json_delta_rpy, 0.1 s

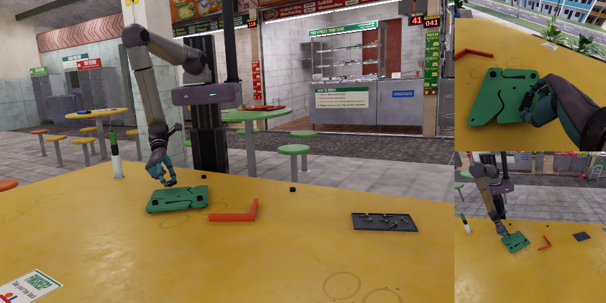R 488 -39 52, 19 41 -89, 97 -24 10, 28, tips 16 19 124, 15 78 125, 7 45 63, -10 43 56, -22 42 51. Base. Camera 1673 361 421, -96 -15 -22, -13 99 -8

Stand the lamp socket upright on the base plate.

{"arm": {"position": {"x": 2.5, "y": 1.0, "z": -0.1}, "rotation": {"roll": 1.7, "pitch": 0.5, "yaw": 3.5}, "grip": 0.14}}
